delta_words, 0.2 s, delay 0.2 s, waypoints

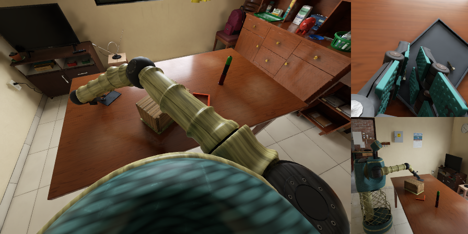R -554 659 660, -3 71 70, 100 0 4, 13. Base. Head -17 54. Camera 692, 0 81 59, 100 0 0

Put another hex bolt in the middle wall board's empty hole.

R down 1 away 1 close 13 B500500500
